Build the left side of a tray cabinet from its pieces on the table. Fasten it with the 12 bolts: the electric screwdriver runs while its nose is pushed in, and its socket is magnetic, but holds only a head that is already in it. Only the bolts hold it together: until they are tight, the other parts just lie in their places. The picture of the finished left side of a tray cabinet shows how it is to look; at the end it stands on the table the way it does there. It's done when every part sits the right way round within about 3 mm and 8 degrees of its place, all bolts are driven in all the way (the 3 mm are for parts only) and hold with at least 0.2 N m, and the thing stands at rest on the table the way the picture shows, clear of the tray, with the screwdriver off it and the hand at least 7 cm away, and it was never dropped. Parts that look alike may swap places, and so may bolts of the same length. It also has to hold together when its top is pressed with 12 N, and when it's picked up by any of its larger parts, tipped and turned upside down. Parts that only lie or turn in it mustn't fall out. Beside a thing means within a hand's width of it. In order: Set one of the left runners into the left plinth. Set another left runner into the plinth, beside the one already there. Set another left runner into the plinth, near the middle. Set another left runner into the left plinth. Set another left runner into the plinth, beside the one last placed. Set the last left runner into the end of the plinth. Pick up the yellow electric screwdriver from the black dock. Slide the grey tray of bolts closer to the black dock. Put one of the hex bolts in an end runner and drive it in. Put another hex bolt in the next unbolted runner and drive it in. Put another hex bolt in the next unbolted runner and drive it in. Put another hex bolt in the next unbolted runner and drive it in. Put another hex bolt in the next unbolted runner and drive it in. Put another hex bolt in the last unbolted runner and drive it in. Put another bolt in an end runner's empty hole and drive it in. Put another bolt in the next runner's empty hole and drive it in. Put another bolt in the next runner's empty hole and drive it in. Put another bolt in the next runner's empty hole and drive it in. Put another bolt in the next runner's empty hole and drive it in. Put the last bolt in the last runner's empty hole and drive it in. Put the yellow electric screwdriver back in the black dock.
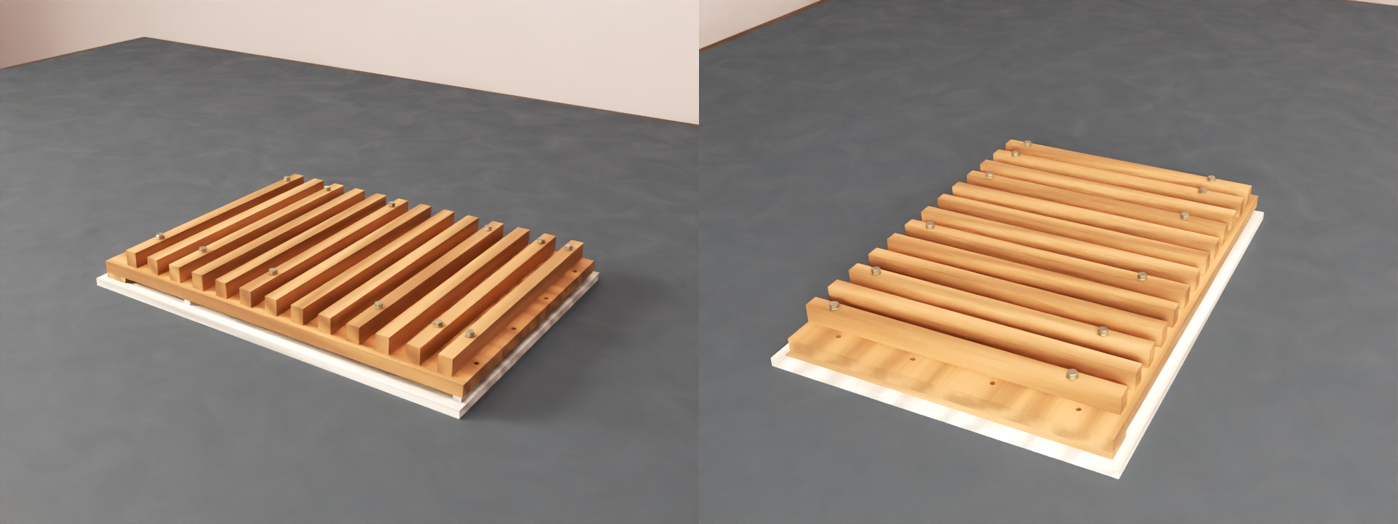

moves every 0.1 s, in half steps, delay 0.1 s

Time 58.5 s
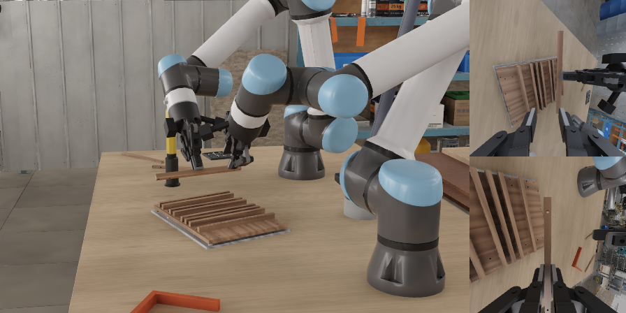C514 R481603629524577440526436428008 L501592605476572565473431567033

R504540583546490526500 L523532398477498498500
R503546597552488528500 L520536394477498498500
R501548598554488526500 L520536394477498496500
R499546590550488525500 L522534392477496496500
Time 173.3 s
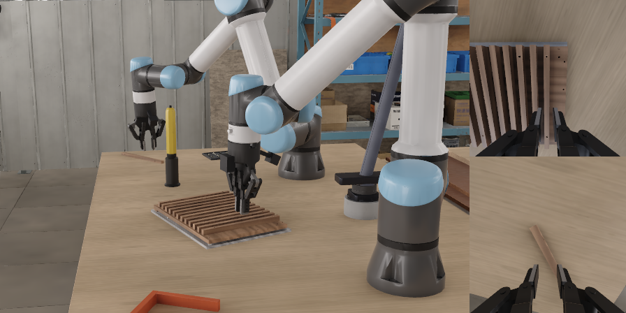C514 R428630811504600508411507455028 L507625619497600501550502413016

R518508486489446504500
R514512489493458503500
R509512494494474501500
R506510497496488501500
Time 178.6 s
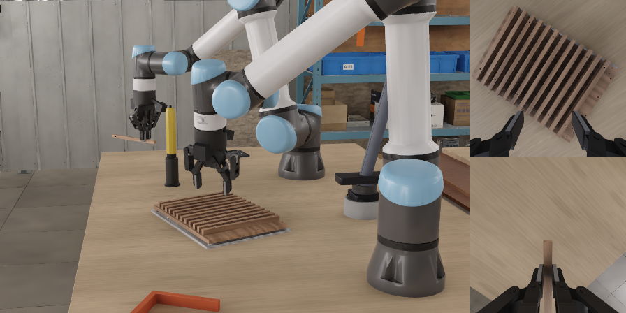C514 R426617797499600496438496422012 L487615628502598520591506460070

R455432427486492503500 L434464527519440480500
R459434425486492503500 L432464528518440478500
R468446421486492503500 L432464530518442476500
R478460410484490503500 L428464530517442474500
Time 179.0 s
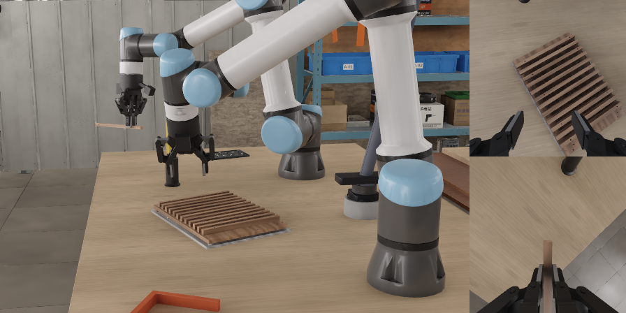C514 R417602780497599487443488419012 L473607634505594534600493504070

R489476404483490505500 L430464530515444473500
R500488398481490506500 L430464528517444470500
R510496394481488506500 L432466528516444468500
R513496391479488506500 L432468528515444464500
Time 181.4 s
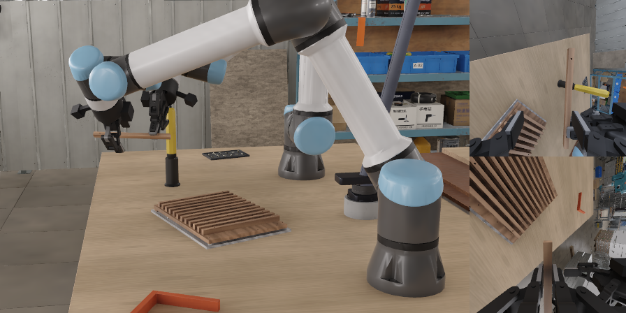C514 R450590673488569429488428432012 L432591658513572568512430571070

hold
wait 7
L501498504500500500460
L502496510500500500460
L506494519500500500461
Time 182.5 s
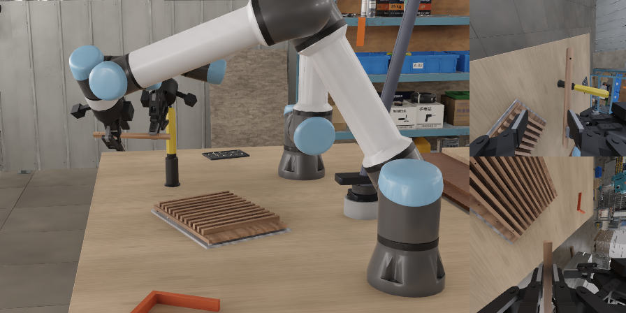C514 R450590673488569429488428432012 L432591659513572568512430571044

L508492531
L507488537
L507490535502500500500
L506496529
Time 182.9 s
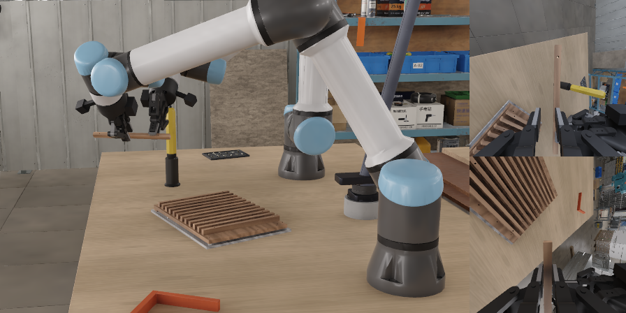C514 R450590673488570429488428432012 L434588665513572568512430571022

L507504523
R500498500 L503508518
L502510510
L501508506
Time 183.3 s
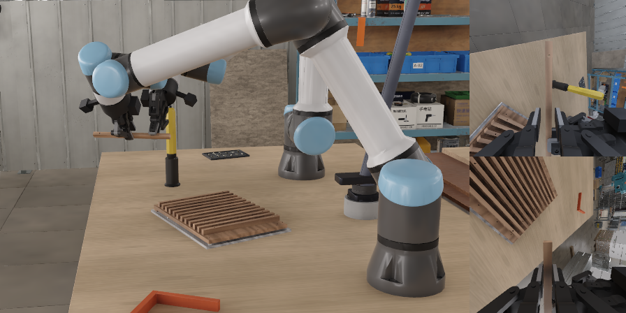C514 R450590673488569429488428432012 L435589670513571569512430570022

L501502504
hold
hold
hold
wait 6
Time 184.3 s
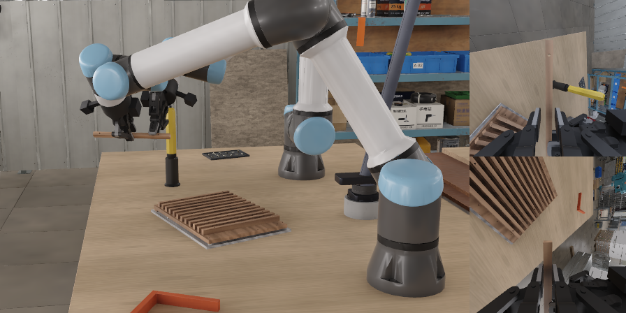C514 R450590673488569429488428432012 L435590671513571569512430570022

hold
hold
L500500502
L501498504
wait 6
L500502502
hold
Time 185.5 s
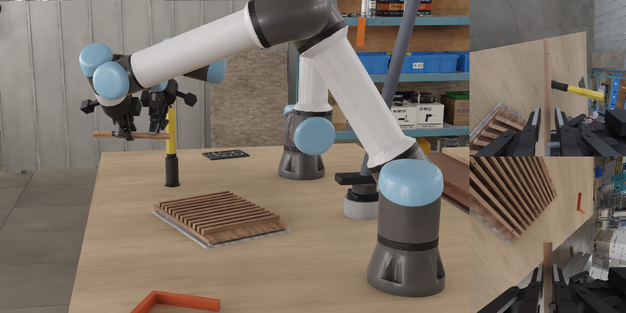C514 R450590673488569429488428432012 L435590671513571569512430570022

hold
hold
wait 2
L500500500500500500478
hold
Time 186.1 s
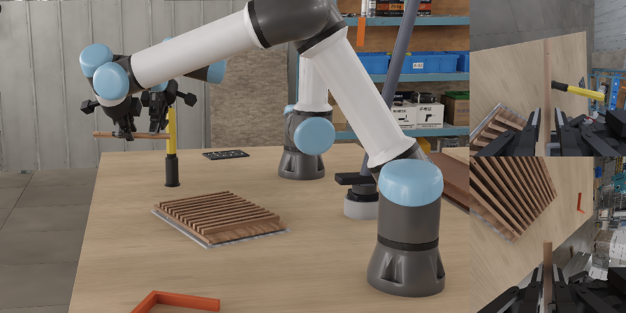C514 R450590673488569429488428432012 L435590671513571569512430570022

hold
hold
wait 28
R500500500500500500516
hold
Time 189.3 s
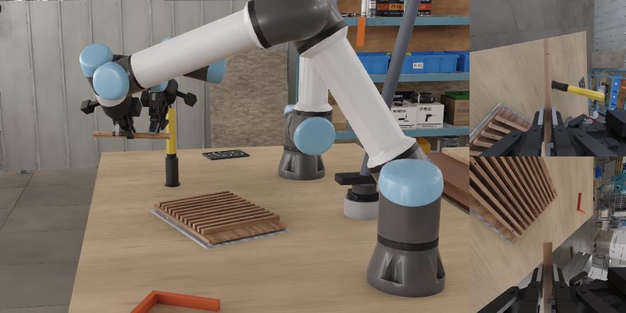C514 R450590673488570429488428432012 L435590671513571569512430570008

hold
hold
hold
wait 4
R501494506
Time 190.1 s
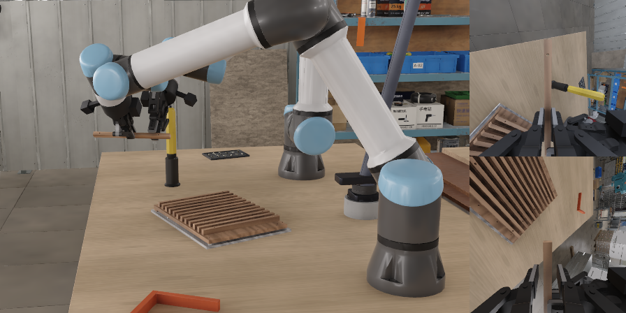C514 R450590673488570429488428432028 L435590671513571569512430570008

R502486512
R502474522
R505464534500498500500
R507454547499494504500
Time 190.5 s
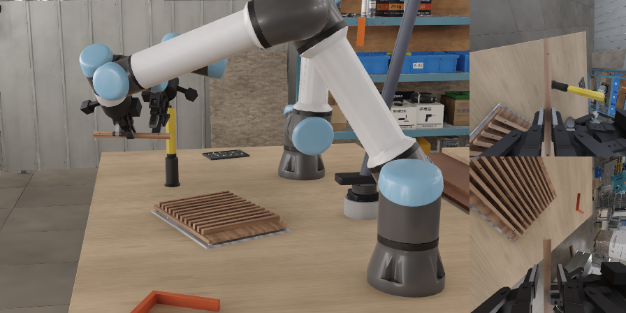C514 R451586677488569429488428432028 L435590671513571569512430570008

R507450556498488509534 L502502498498502502500
R504448562497478517500 L511506492498508509500
R503450567496468523500 L523510483495516517500
R501456569494460530500 L535516471493526526500
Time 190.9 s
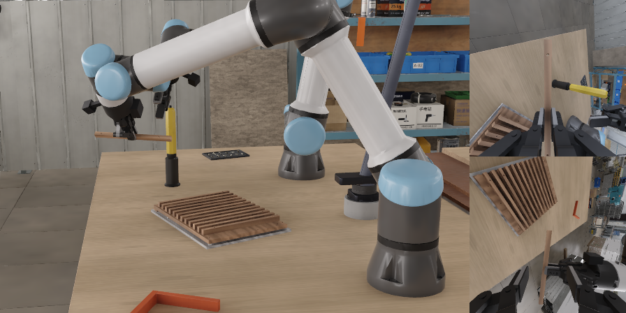C514 R452575689490567426504426433062 L437591670512572568518431570008

R498460572493456536500 L548522462490534531500
R497466576490454541500 L556524454487542537500
R495474576490454543500 L562524451485548540500
R492486575488454543500 L567524448485552538500
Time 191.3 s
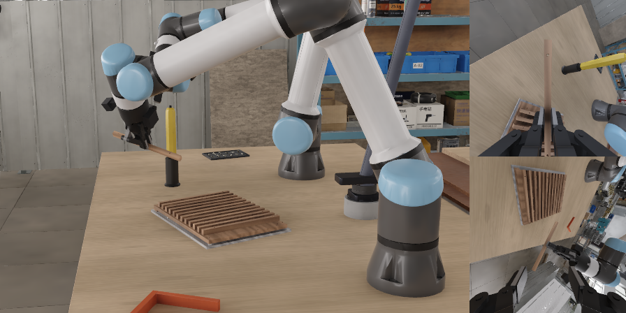C514 R452567706496560420545429445062 L447596661510580559553445565008

R492494573486454543500 L571524447485554538500
R494498574484456544500 L570524450483556536500
R494500574485460546500 L568524452482556532500
R494500574483462546500 L568524452481556530500
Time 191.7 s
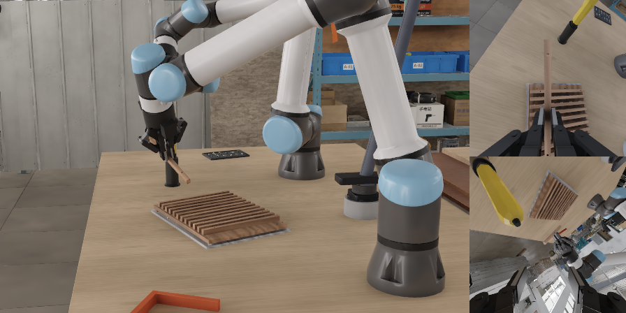C514 R451566722503551414580447471062 L462601650507588547587471540008

R496500574481462549500 L568524450481558528500
R498502574481464549500 L568524450481560526500
R499508569481466547500 L568524450482560524500
R499524559481472540500 L566524450482560522500
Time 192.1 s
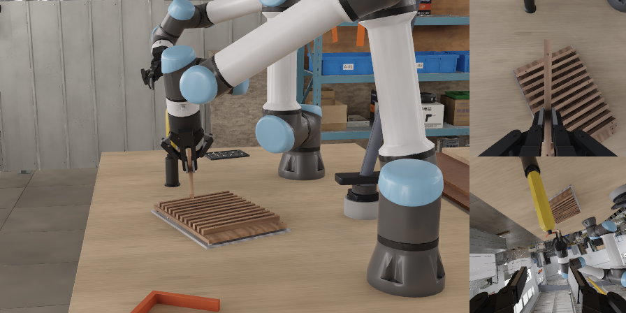C514 R450566738509542410598478500062 L477606640505594533600495501008

R499544547484478532500 L567524448480562520500
R501566528490486520500 L567522448479562518500
R503586514496494509500 L567522448480560514500
R500602508499498504500 L567524448478562512500
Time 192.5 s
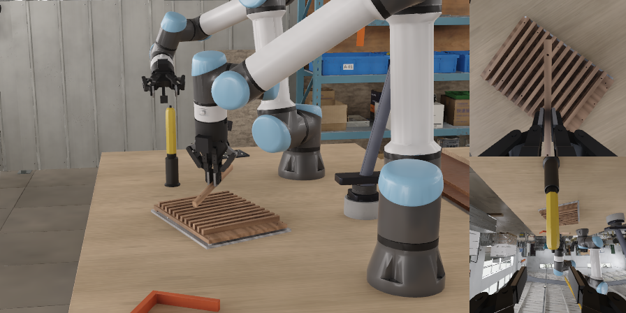C514 R450577746513535407599500514062 L492612628502598519589507456008

R497606507 L566524450478562510500
R499594504 L559528456479556508500
R502576500 L548532466483546505500
R502556500 L536534475488534502500
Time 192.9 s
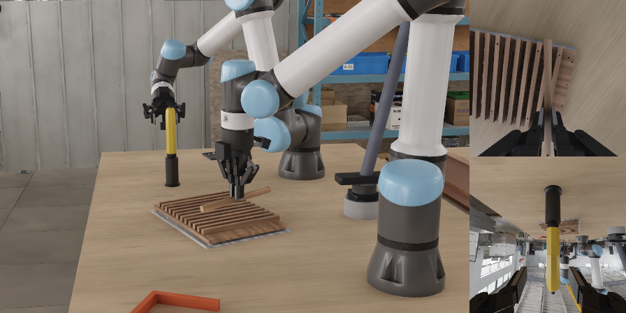C514 R450598748514534407599501515062 L505618618499600504561504421008

R500534500 L521528484492520500500
R500516500 L511524492496510499500
R500504500502500500500 L504518497
L500508500
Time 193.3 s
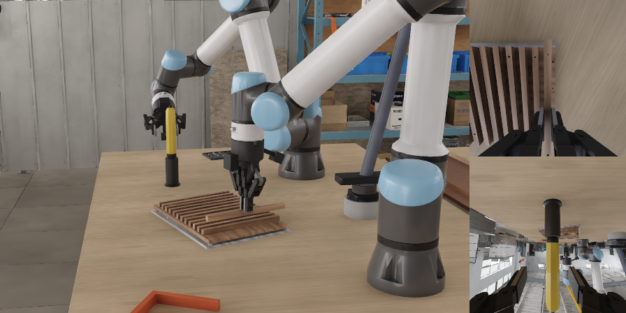C514 R450605747514534407599501515062 L510624615498600499550500413008

hold
hold
L500500500
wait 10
L500504500502500502500
L500510500505500505500
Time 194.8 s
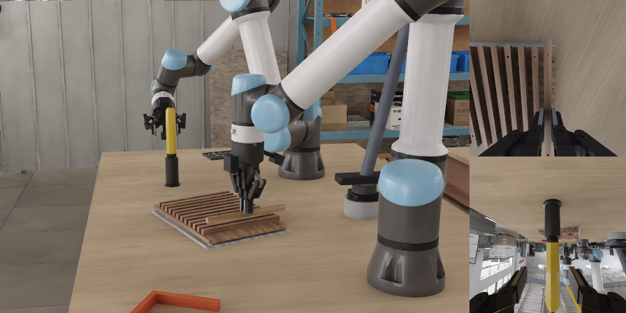C514 R450605748514535407599501515062 L509624615498600500550501413008

L502512498507500505500
L502512498509500504500
L500510498509500506500
L502510498507500507500
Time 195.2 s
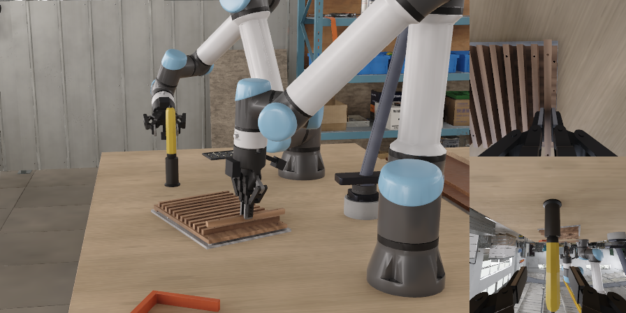C514 R450605748514535407599501515062 L510627615495600505550507414008

L502512498507500507500
L500512500509500506500
L500512500511500506500
L502510498512500508500
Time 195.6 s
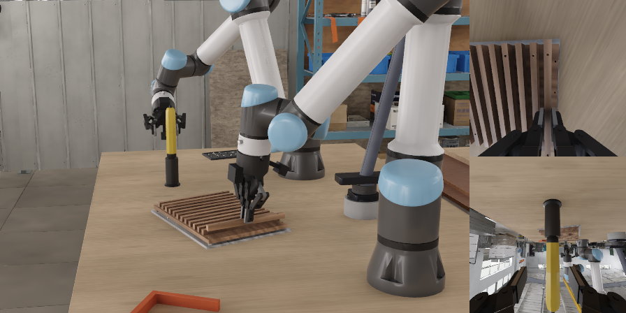C514 R450605748514535407599501515062 L510629615490599512549515414008

L502510498514500509500
L501508496516500509500
L501506496509500506500
L500502500
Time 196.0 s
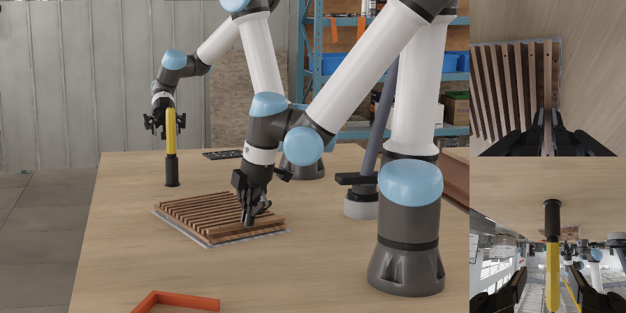C514 R450605748514535407599501515062 L510631614484596522548527417008

hold
hold
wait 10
L502500500502498498500
hold
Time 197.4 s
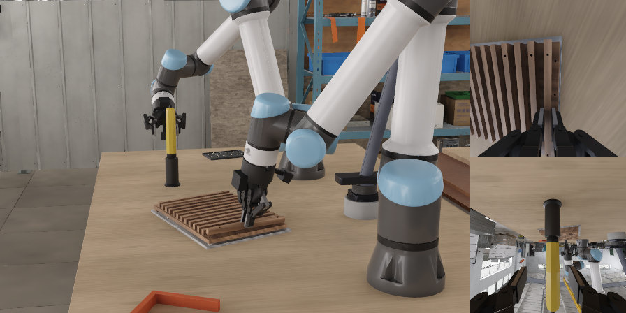C514 R450605748514535407599501515062 L510631614483596522548527417008

hold
hold
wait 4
L500502500
hold
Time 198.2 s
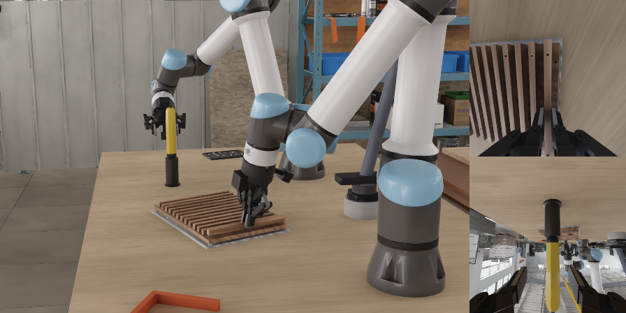C514 R450605748514535407599501515062 L510631614484596522549527417008

L500502500
L500502500
L500504500
hold
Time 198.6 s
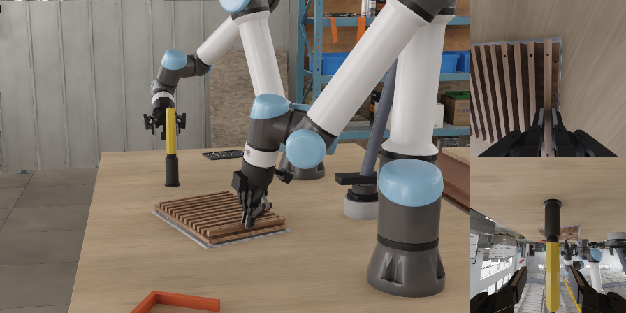C514 R450605748514535407599501515062 L510632614484596522549527417008

L500502500
hold
L500502500
hold
hold
L500502500
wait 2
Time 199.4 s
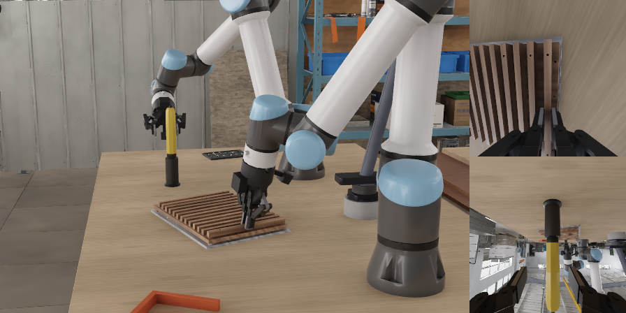C514 R450605748514535407599501515062 L510632614485596523549527417008

L500500500498500502515
L500500500498500502507
hold
hold
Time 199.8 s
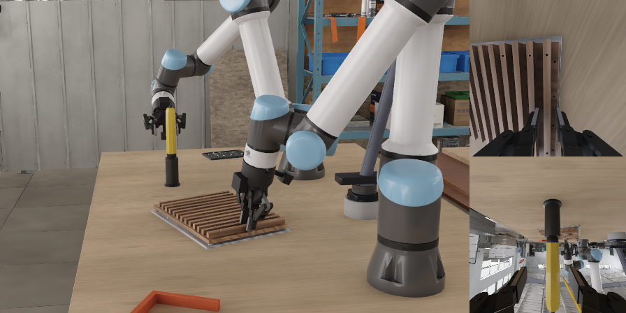C514 R450605748514535407599501515062 L510632614484596522549527417014

L500500500
hold
L500496498
L500490498
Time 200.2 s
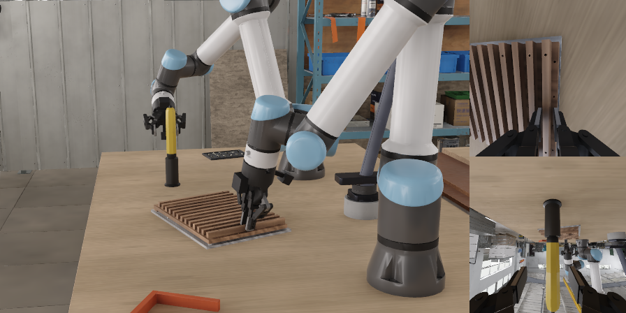C514 R450605748514535407599501515062 L510632614484596522549527417016

L500484500
L500482502495500497500
L499480504488500492500
L497480505481500487500
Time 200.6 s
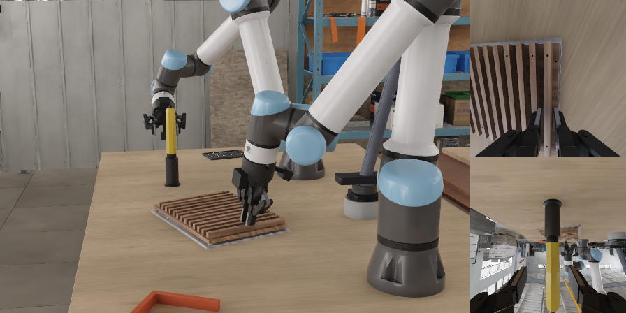C514 R450605748514535407599501515062 L510629614484597521549526417016

L497482505477500486500
L499486504475500487500
L499490504477500488500
L498492502486500491500
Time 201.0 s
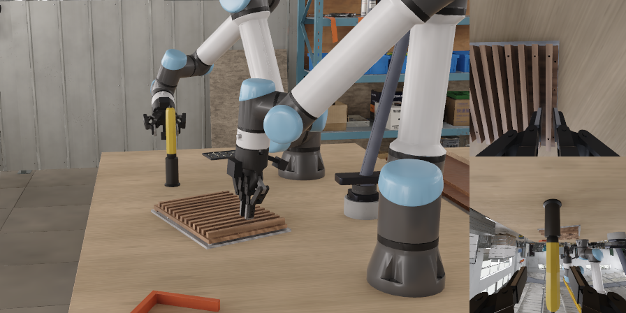C514 R450605747514535407599501515062 L510626615494600505551507414016

hold
L500500500498500498500
hold
hold
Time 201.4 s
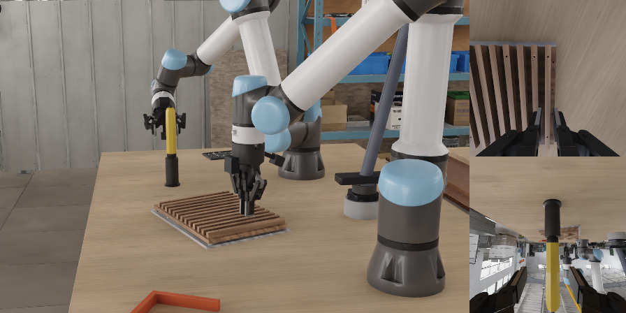C514 R450605748514535407599501515062 L510625615498600498551499414016

hold
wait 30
R503502493
R509506484
R515510473
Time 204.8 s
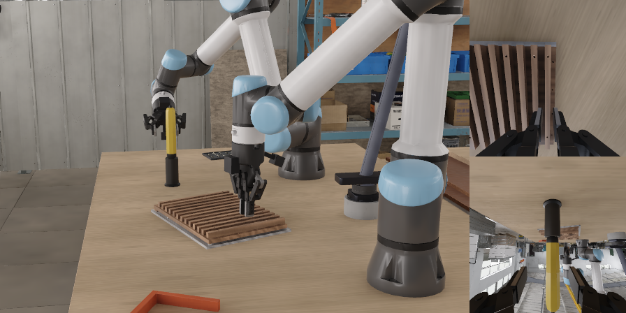C514 R450605747514535407599501515062 L510625615498600498551499414016

R519514462
R518516456
R514516457
R509516462
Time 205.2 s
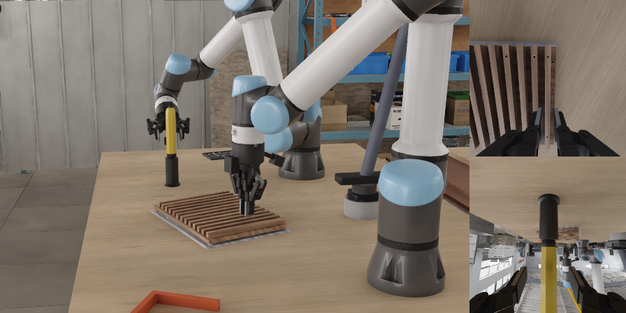C514 R454608739514535407599501515062 L510625615498600498551499414016

R507514464
R505510473
R504506481
R502502489
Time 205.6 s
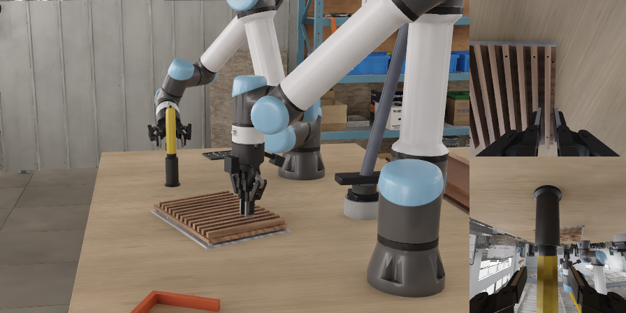C514 R455611731514535407599501515062 L510625615498600498551499414016

hold
hold
hold
hold
R500500500500500500460
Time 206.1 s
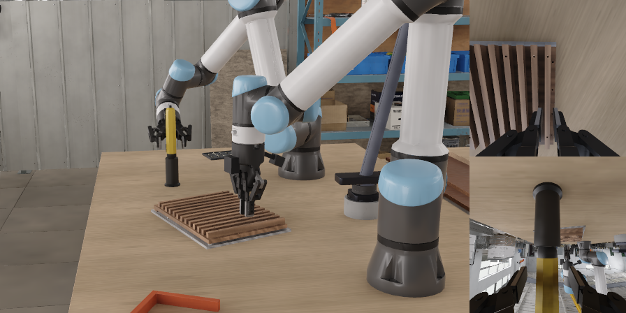C514 R456611730514535407599501515062 L510625615498600498551499414016

R500500500500500500460
R500500500500500500460
R500500500500500500467
hold
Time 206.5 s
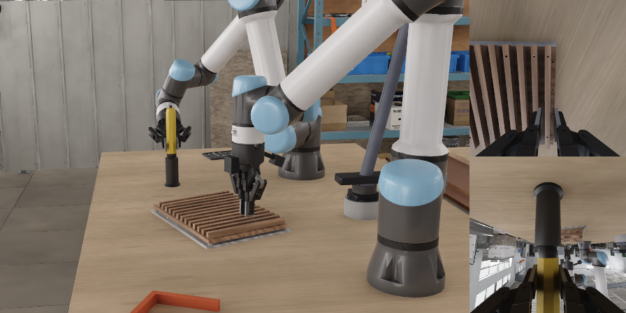C514 R455611730513535407599501515029 L510625615498600498551499414016

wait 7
R502496500 L499498504500498500500
R500488500 L498492511500494500500
R500472500 L496480521500490500537
R498454502 L493466536502482502500
